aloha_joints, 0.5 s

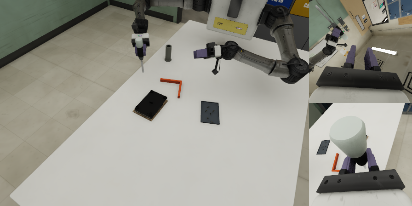R joints 84 71 -86 106 77 -25 16, 610 -339 208, 79 45 -42, 47 -88 -7, 31. L joints 72 31 -78 118 -2 -38 35, 539 -46 255, 67 -74 3, 54 52 66, 27. Torso joints 201. Base. Camera 1404 203 865, -58 -33 -74, -50 87 0
[1.262, 0.538, -1.359, 2.063, -0.036, -0.658, 0.603, 0.28, 1.469, 1.242, -1.496, 1.853, 1.342, -0.432, 0.287, 0.33, 0.201, 0.000, 0.000, 0.000]

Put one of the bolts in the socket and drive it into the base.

[1.281, 0.566, -1.373, 2.138, 0.015, -0.800, 0.590, 0.31, 1.460, 1.173, -1.473, 1.826, 1.182, -0.473, 0.455, 0.01, 0.201, 0.000, 0.000, 0.000]
